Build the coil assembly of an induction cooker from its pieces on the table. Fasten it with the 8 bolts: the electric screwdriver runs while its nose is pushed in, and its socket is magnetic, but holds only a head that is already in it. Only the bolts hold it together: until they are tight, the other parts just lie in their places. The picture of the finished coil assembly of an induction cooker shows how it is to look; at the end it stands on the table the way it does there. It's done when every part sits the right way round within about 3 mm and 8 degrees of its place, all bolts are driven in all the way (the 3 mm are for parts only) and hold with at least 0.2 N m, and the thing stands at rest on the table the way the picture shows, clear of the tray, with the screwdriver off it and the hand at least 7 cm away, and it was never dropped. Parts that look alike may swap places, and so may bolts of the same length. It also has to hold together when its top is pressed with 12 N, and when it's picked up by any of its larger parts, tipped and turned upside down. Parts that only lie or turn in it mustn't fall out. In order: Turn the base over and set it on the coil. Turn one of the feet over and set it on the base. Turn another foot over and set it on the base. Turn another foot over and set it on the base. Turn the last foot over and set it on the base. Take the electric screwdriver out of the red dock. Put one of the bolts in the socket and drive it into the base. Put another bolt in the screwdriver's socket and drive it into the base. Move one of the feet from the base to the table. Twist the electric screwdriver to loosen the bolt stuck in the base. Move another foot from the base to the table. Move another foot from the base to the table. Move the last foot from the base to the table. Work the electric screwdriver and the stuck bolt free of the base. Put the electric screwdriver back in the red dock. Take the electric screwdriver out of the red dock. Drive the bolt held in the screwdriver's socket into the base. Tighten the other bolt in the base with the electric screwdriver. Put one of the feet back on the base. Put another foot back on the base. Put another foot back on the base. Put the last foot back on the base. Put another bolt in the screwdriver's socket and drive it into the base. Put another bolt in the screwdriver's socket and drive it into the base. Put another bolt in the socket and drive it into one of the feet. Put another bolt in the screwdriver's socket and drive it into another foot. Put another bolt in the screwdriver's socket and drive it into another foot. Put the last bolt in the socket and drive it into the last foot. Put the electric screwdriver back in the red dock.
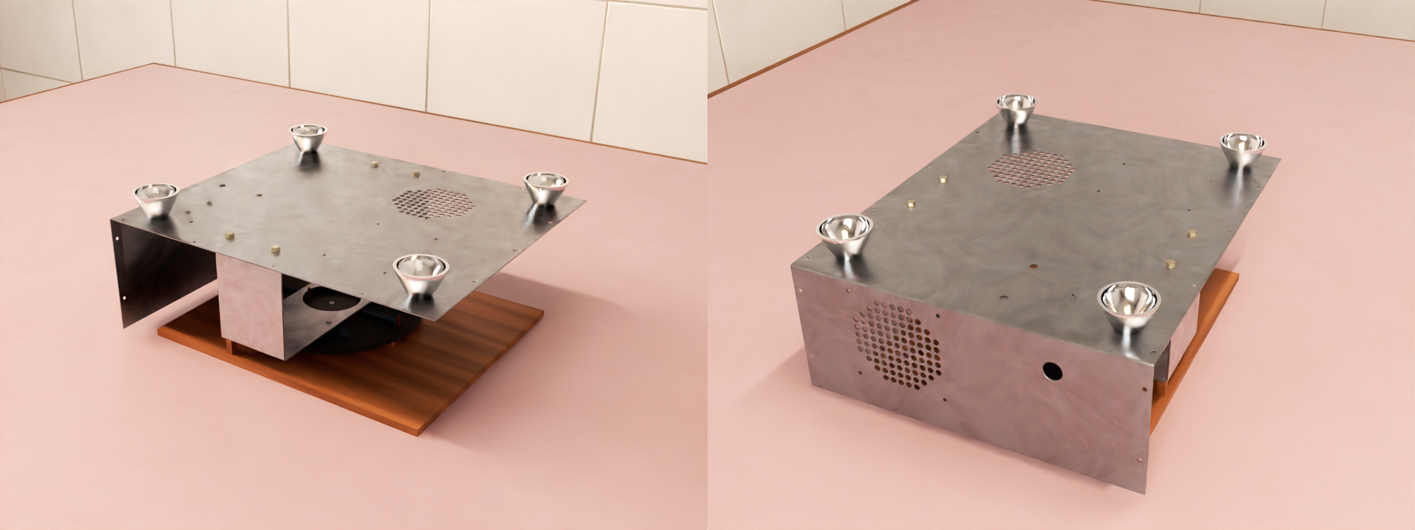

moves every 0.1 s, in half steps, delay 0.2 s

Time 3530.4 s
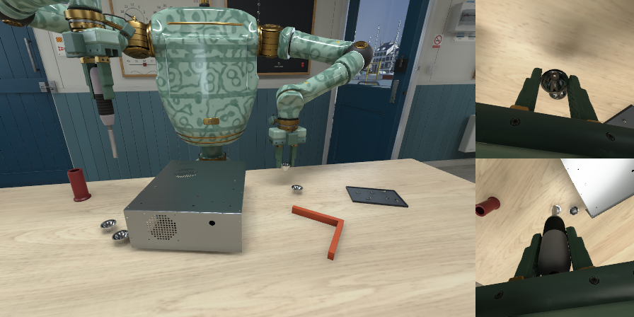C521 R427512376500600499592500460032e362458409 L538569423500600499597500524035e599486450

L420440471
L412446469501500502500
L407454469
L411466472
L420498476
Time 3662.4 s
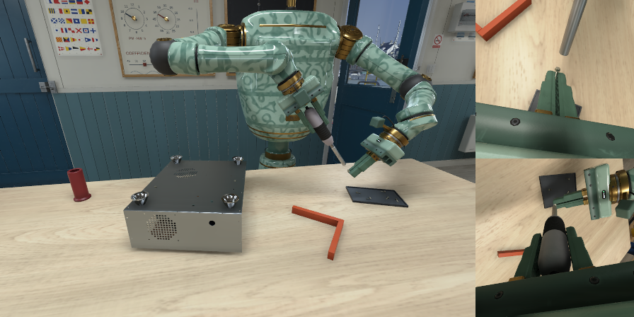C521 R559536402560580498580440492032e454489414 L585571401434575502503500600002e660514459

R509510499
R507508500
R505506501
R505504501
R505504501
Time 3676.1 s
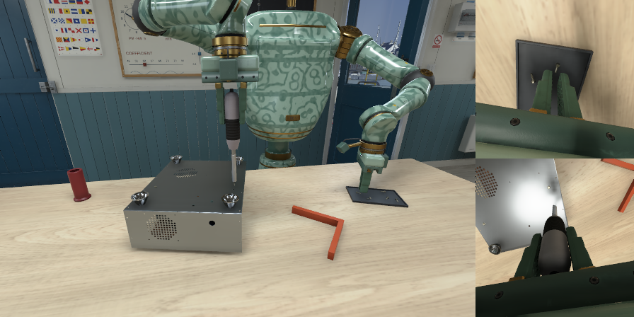C521 R499525369501600499600499492032e445464418 L600588407500600500529500596009e653510450

hold
hold
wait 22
R498498501
R496502500
R497504502
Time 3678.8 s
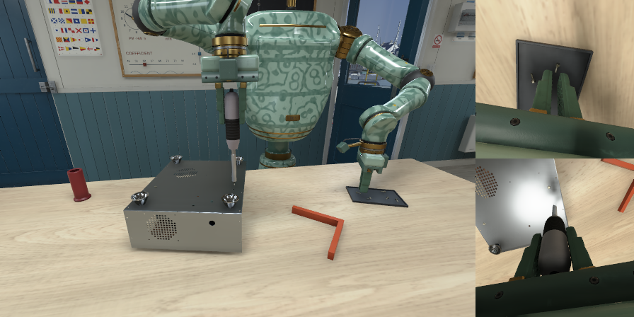C521 R499525368501600499600499492032e445464418 L600588407500600500529500596009e653510450

R498506501
R500506500
R501504502
hold
R499500503
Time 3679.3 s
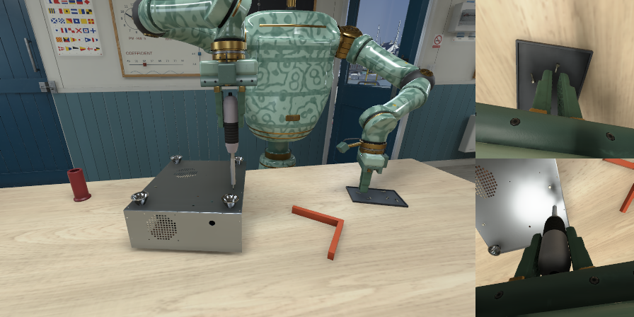C521 R498528368501600499600499492032e445465418 L600588407500600500529500596009e653510450

hold
hold
R500498500
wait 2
R501498502
hold
R499500503
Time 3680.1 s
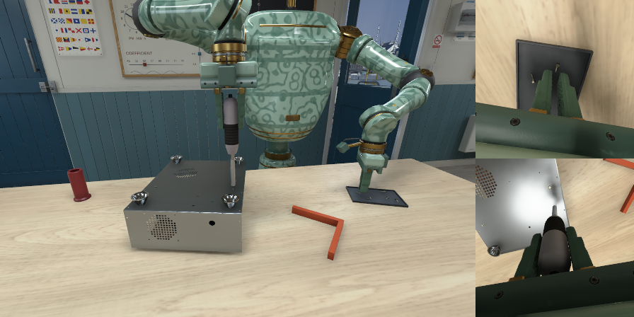C521 R498528368501600499600499492032e445465418 L600588407500600500529500596009e653510450

hold
hold
R501500502501500502500
hold
R500500500
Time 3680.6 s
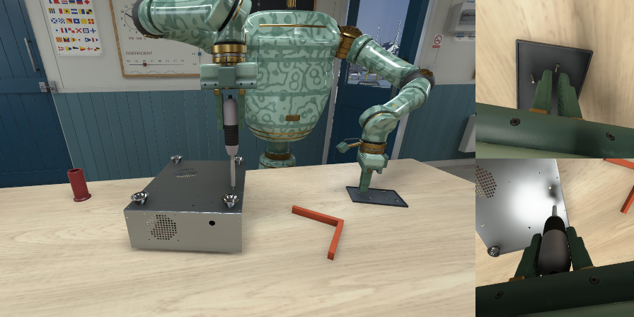C521 R498529369501600499600499492032e445465418 L600588407500600500529500596009e653510450

R498500501500500500500
R499500503
R499500503
hold
hold
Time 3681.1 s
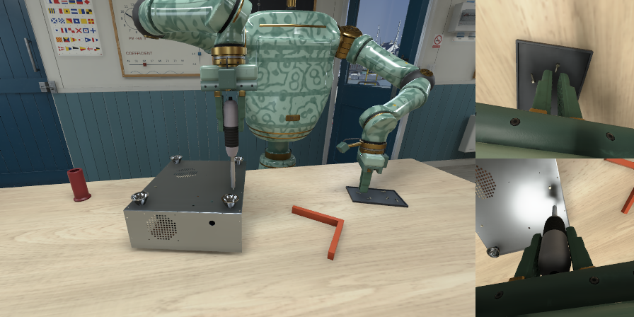C521 R498530369501600499600499492032e445466418 L600588407500600500529500596009e653510450

hold
hold
Re499530498
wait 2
R501500502
R501500502500500500500
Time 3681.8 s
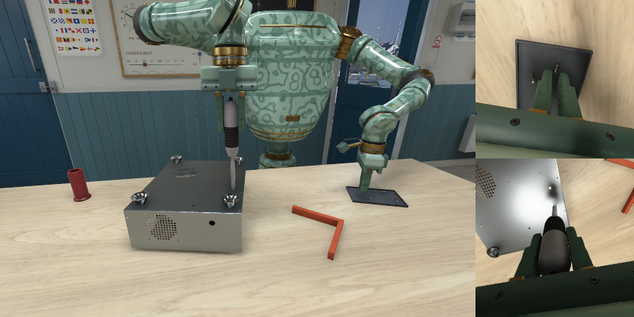C521 R498530368501600499600499492032e444470418 L600588407500600500529500596009e653510450

hold
hold
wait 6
R501502502
R501506502
R500508500
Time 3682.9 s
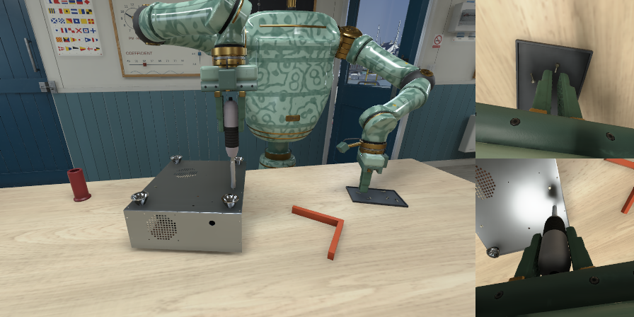C521 R498530369501600499600499492032e445470418 L600588407500600500529500596009e653510450

hold
R498506501
R499508503
hold
R500508500
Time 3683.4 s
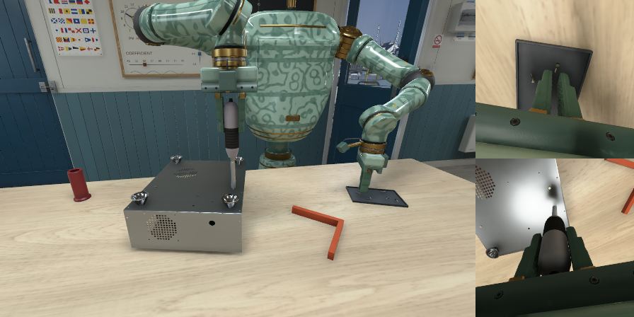C521 R498530369501600499600499492032e444470418 L600588407500600500529500596009e653510450

R500508500
hold
R498508501
hold
R498508501
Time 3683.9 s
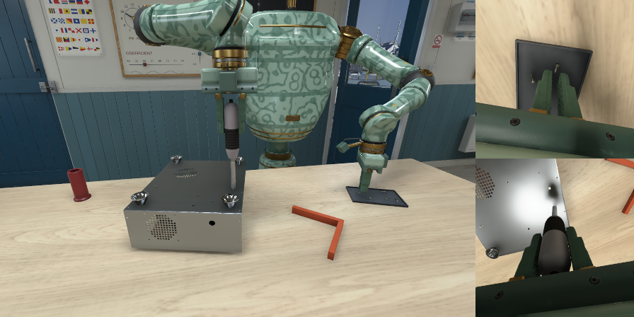C521 R498531368501600499600499492032e445470418 L600588407500600500529500596009e653510450

hold
R501508502
hold
R498508501
R498508501
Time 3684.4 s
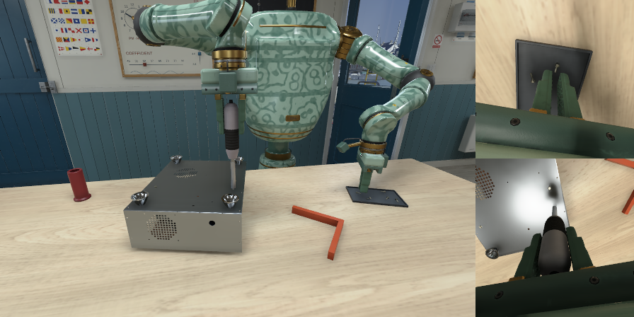C521 R498531369500600499600500492032e445470418 L600588407500600500529500596009e653510450

Re498518501
hold
R498510501
hold
hold
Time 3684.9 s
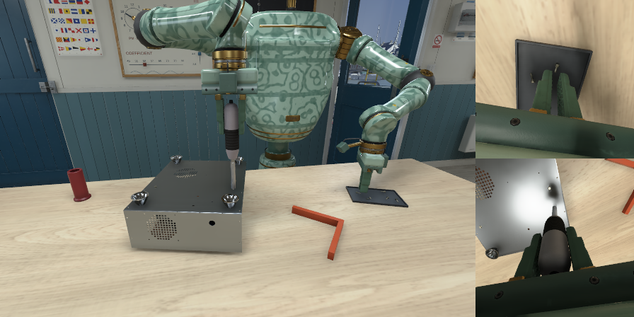C521 R498531369501600499600499492032e444472418 L600588407500600500529500596009e653510450

hold
R500510500
hold
hold
hold
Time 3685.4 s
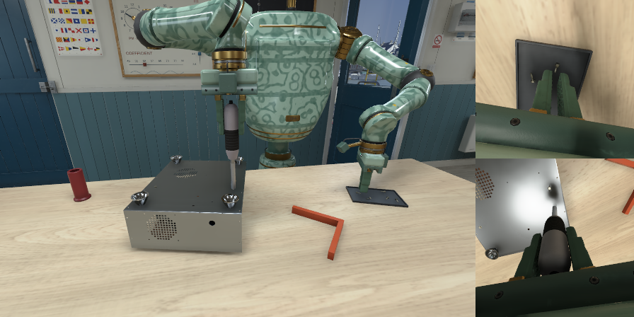C521 R498531368500600499600500492032e445472418 L600588407500600500529500596009e653510450

hold
R498510501
hold
L497502499
L497506499
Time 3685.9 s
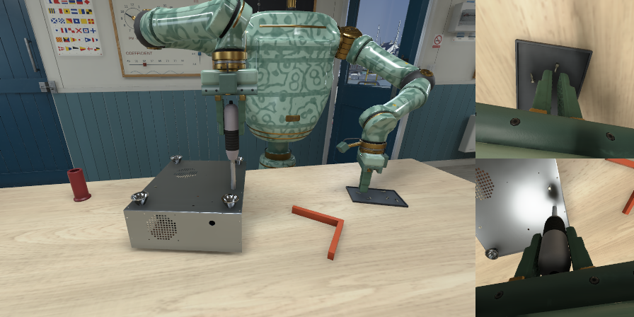C521 R498531369501600499600499492032e445472418 L600588407500600500529500596009e653510450

L500510500
L500510500
R499510503 L500510500
L500508500
L500506500
